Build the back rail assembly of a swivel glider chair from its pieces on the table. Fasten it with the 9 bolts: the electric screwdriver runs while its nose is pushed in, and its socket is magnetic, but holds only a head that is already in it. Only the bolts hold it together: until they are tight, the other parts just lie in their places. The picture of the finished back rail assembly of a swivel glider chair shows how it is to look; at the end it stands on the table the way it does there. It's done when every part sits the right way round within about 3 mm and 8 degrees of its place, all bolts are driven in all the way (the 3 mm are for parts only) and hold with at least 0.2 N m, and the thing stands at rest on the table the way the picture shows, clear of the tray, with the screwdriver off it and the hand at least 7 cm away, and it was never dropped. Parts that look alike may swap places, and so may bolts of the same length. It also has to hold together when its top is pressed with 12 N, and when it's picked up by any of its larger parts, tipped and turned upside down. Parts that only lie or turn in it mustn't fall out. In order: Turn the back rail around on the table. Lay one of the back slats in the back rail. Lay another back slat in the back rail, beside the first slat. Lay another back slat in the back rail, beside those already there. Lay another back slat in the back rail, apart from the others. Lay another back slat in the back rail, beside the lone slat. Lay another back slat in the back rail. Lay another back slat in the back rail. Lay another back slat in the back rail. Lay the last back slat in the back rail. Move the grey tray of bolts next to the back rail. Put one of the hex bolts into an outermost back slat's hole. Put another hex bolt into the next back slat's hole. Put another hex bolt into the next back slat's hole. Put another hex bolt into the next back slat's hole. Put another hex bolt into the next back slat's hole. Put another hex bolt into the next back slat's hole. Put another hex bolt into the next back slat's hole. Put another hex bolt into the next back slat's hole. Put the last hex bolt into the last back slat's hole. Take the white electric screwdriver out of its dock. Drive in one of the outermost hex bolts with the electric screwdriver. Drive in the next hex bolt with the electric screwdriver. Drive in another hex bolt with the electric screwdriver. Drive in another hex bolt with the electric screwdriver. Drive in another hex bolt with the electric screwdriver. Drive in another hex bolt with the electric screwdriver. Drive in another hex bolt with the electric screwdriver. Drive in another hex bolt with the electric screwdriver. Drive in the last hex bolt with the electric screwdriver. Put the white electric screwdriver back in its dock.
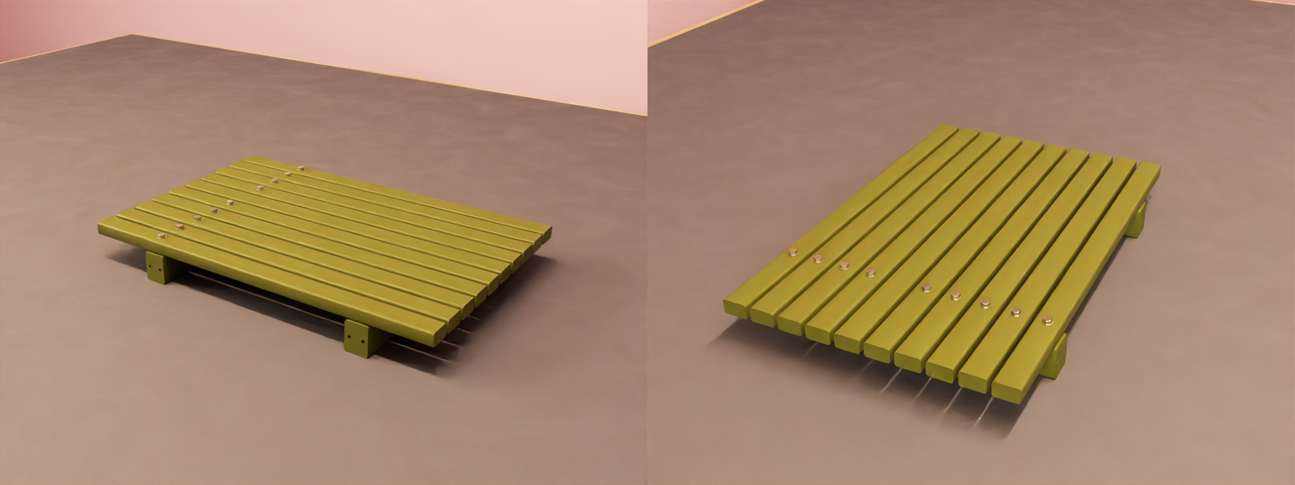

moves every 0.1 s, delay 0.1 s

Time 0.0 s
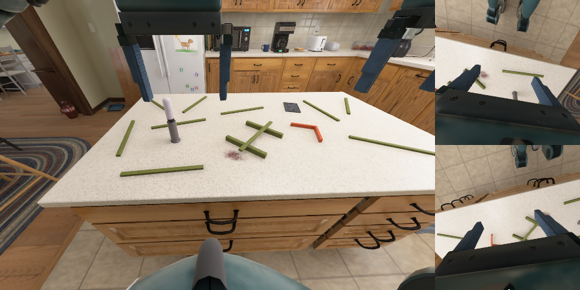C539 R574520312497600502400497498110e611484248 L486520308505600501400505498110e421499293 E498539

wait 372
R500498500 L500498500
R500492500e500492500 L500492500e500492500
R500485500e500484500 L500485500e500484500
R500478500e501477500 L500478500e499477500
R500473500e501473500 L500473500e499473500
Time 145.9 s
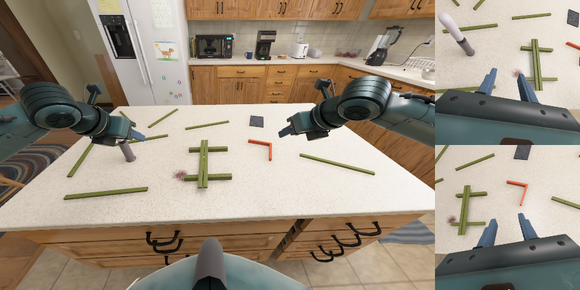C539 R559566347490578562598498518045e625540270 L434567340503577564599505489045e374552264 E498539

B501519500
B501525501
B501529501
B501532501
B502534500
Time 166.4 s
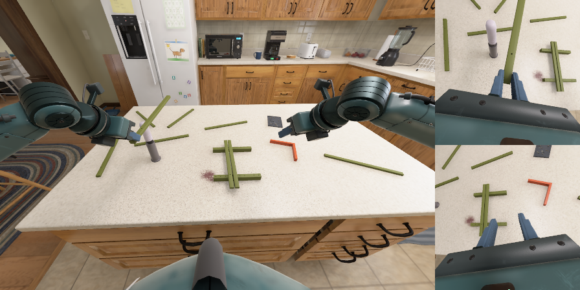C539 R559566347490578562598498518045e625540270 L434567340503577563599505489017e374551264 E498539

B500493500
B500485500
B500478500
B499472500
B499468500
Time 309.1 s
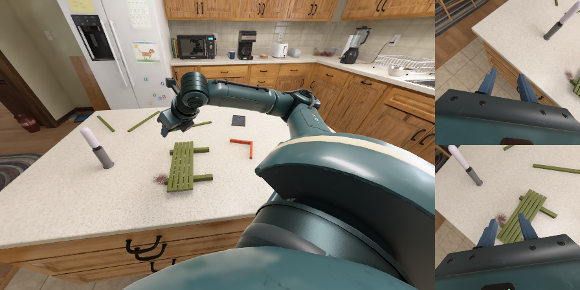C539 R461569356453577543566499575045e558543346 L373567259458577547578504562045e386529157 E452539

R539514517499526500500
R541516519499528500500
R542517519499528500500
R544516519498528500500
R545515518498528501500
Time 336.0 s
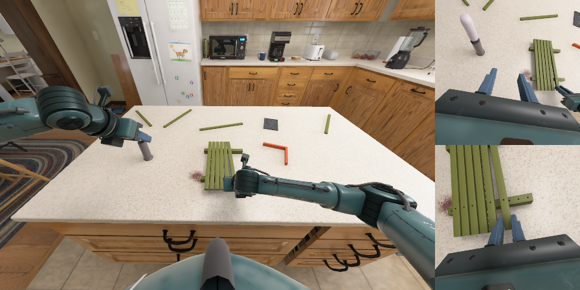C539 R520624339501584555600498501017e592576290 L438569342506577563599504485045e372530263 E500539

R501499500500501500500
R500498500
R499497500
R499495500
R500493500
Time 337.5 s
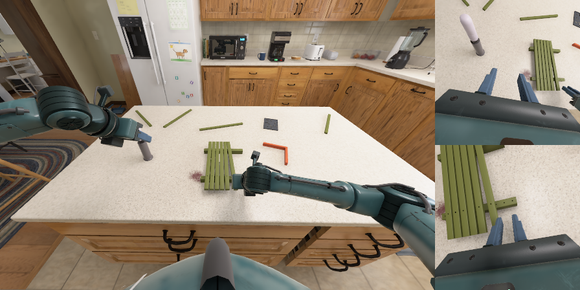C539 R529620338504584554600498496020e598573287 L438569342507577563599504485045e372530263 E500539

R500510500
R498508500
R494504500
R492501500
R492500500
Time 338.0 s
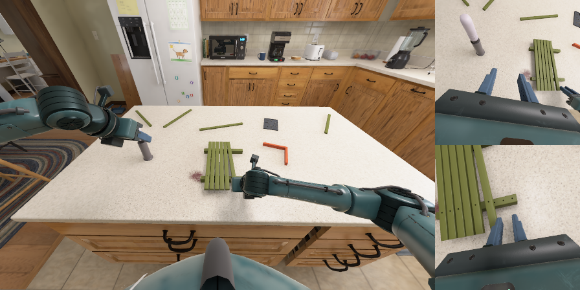C539 R527624338504584554600498496020e598575286 L438569342506577563599504485045e372530263 E500539

R493499500
R494499500
hold
R499500500
hold
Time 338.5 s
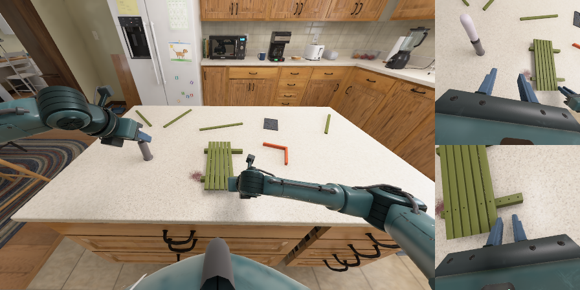C539 R525624338504584554600498496020e595575288 L438569342506577563599504485045e372530263 E500539

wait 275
R501498500
R502494500
R503486500
R504477500500500500505
R509468502
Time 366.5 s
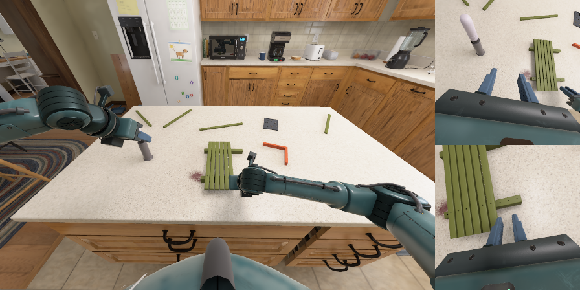C539 R526620338504584554600498496020e596574288 L438569342506577563599504485045e372530263 E500539

R514463503500499501518
R520461504500498501500
R525461504500497501511
R529463505500497501500
R532465506501497501500
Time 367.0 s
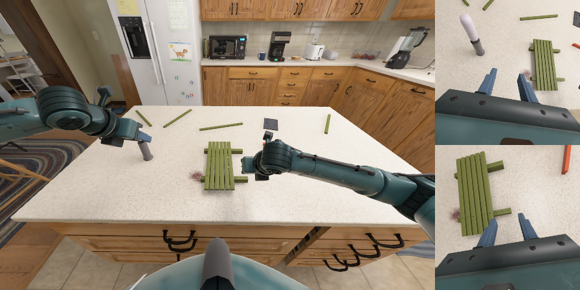C539 R536600339501584555600499500045e605564287 L438569342507577563599504485045e372530263 E500539

R535465506502496500500
R536464505503495500500
R535463505504495500500
R533463506505495500500
R529468506504495499500
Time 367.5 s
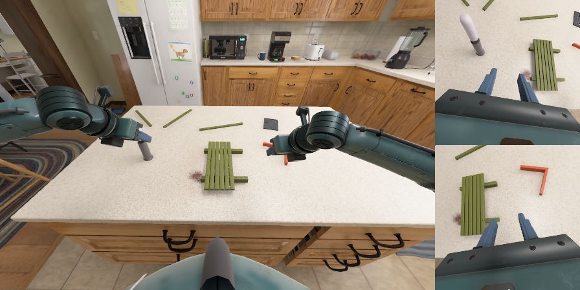C539 R554580342496581559600500508045e620552275 L438569342507577563599504485045e372530263 E500539

R524474505504496499500
R517481504503497500500
R511488502502498500500
R505494501
hold
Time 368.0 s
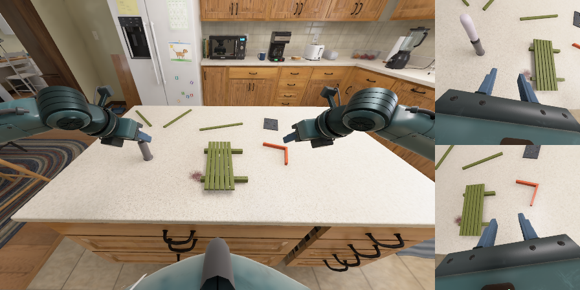C539 R564569344493577563599498514045e626546266 L438569342506577563599504485045e372530263 E500539

hold
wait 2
R500500500 B500499501
B498498504
B496495508
B494492512
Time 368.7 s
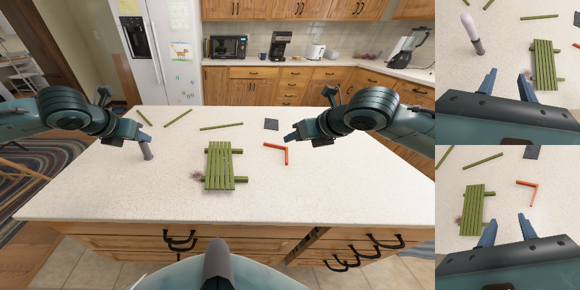C539 R564569344493578563599498514045e626546266 L438569342507577563599504485045e372530263 E500539

B493488516
B491486521
B489483525
B486480529
B485477533
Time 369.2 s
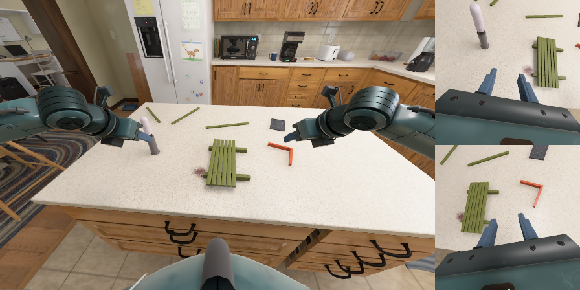C539 R564569344493577563599498514045e626546265 L438569342507577563599504485045e372530265 E500539

R501500500 B484475537
B483473539
B481470543
B479468546
B478466549
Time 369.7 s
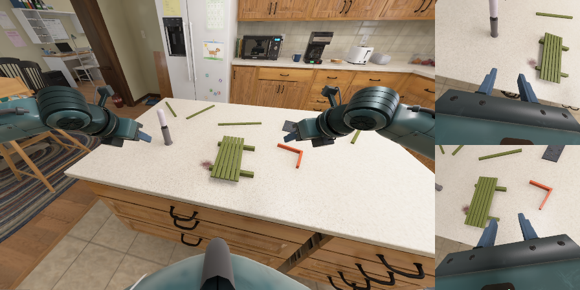C539 R564569344493577563599498514045e625546265 L438569342507577563599504485045e371530267 E500539

B478465551
B477463553
B476462556
B475460557
B475459558
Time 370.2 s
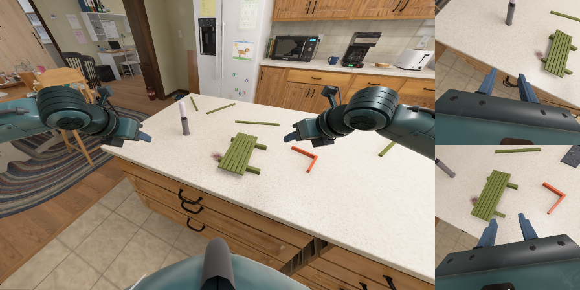C539 R564569345493577563599498514045e625546265 L438569342507577563599504485045e371530268 E500539

B474459559
B474459560
B474458561
B475458560
B475458560
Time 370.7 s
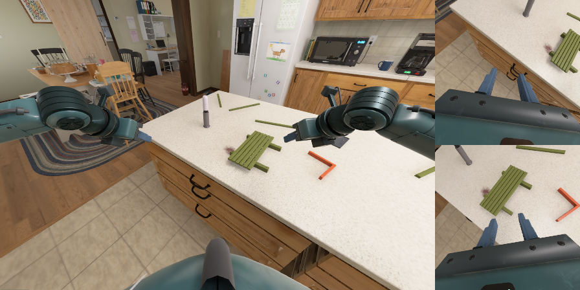C539 R564569344493577563599498514045e625546264 L438569342507577563599504485045e371530268 E500539

B475459558
B474460558
B475461557
B476462555
B477463553
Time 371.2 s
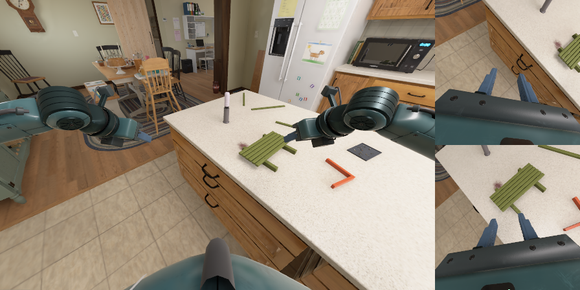C539 R564569345493577563599498514045e625546265 L438569342507577563599504485045e371530268 E500539

B478465551
B479467548
B480469546
B481471543
B483473540
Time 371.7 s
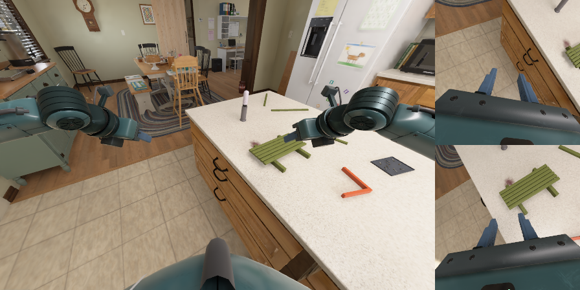C539 R564569344493577563599498514045e625546265 L438569342507577563599504485045e371530267 E500539

B484475535
B485478532
B487481528
B489484524
B491486520
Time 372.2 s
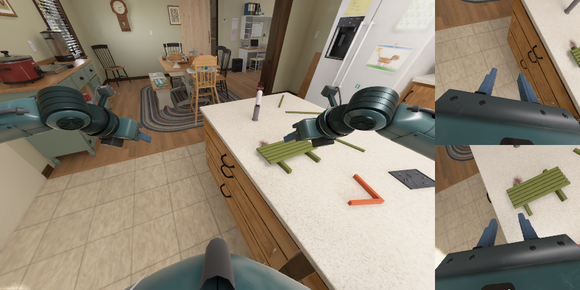C539 R564569345493577563599498514045e626546266 L438569342507577563599504485045e372530265 E500539

B493489516
B495492512
B497495507
hold
hold
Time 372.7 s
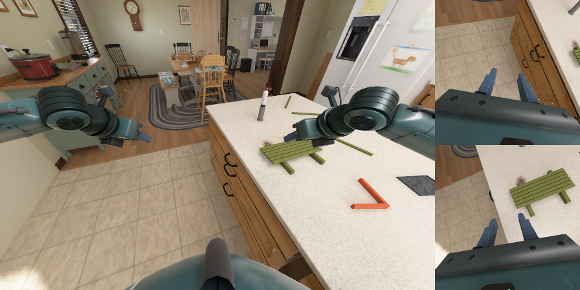C539 R564569344493577563599498514045e626546266 L438569342506577563599504485045e372530264 E500539

hold
hold
hold
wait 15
E491500
E467500
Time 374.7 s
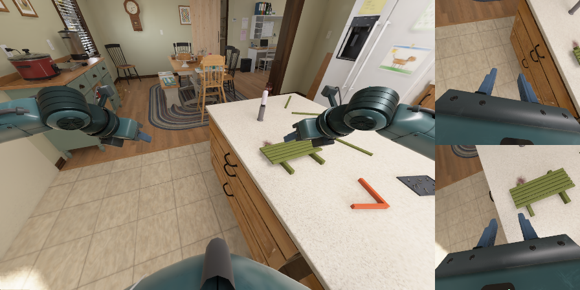C539 R564569345493577563599498514045e626546266 L438569342506577563599504485045e372530263 E500539

E434500
E401500
E377500
E366500
E370500
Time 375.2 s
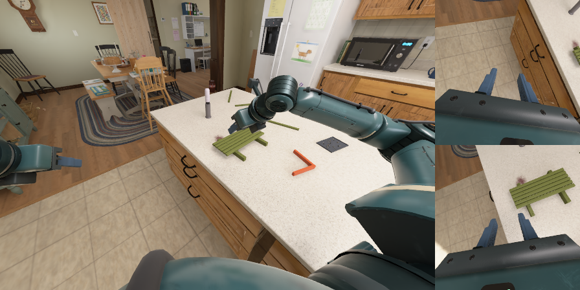C539 R508569361467577554584498554045e598546315 L396569305479577560596504528045e368530206 E475539

E390500
E422500
hold
hold
hold
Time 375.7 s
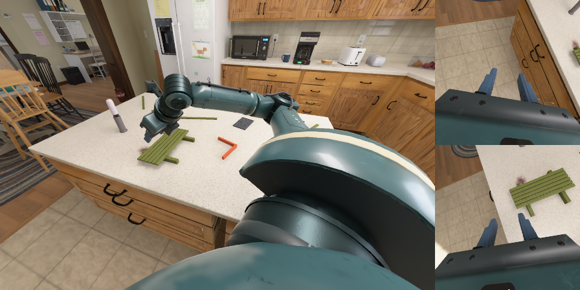C539 R445569349446577533550498587045e546546351 L371569248454577544573504569045e392530148 E448539

hold
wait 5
R503501502500501500500
R508503504500503501500
R517505508499506502500
R526507513498509502500
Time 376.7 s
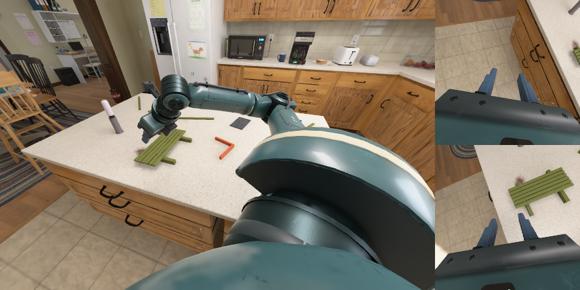C539 R446570350446577534551499586045e549546350 L371569247454577543572504570045e393530147 E447539

R534510518498512502500
R541512521498515503500
R545512523498516504500
R547513522498516504500
R547514522498516503500
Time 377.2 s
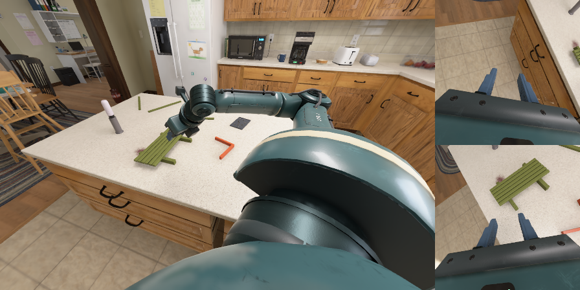C539 R465575359450576543569505572045e567541343 L371569247454577543572504570045e393530147 E447539

R547514522497517503500
R547513523498517503500
R546513523498516504500e527481471
R546514523498516504500
R546514523497516503500
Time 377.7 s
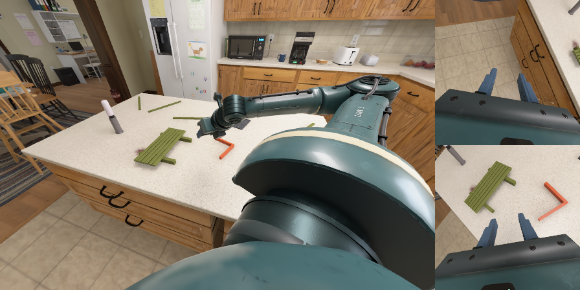C539 R490582371460574553587512548045e586528328 L371569247454577543572504570045e393530147 E447539

R546514522497516503500
R547513523498517503500e513491479
R547513523498517503500
R548514523499517502500
R548515522500516500500e507498489
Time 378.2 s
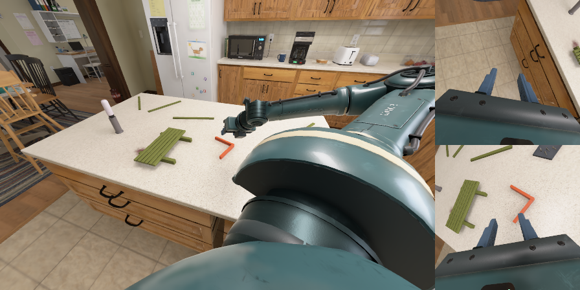C539 R516589382472575560596520519045e594522316 L371568247454577543572504570045e393530147 E447539

R548514522500517498500
R548513523501517497500
R547515523501517495500e500505501
R548514522502518494500
R548513522502518494500
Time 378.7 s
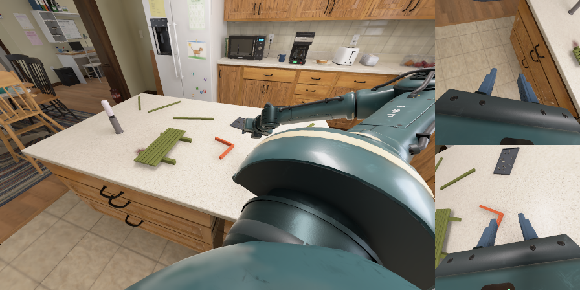C539 R542597394494575566598517489045e596522313 L371569247454577543572504570045e393530147 E447539

R548513521502518494500
R548514520502517494500
R548513520502517494500e496509510
R549513519502518494500
R549513519502518495500
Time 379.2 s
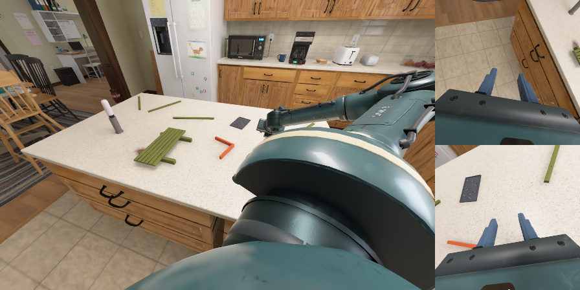C539 R568604404524571566591508459045e594525317 L371569247454577543572504570045e393530147 E447539

R549513518502517494500
R548512519502517494500
R547511519502518495500
R543510518501516495500
R539510517501514495500
